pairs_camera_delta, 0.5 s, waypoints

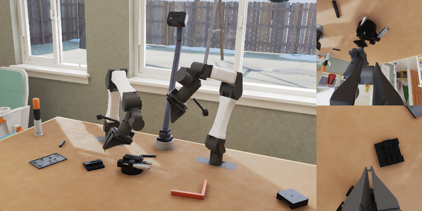R -237 184 1516, -48 87 11, -40 -33 85, 8. L 65 62 1471, -67 71 23, -3 29 -96, 24. Camera 728, 2 -96 -28

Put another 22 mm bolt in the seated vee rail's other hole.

R: position x=+74 y=-5 z=+28 rotation rx=-8.6 ry=-20.5 rz=+7.6 grip=-5
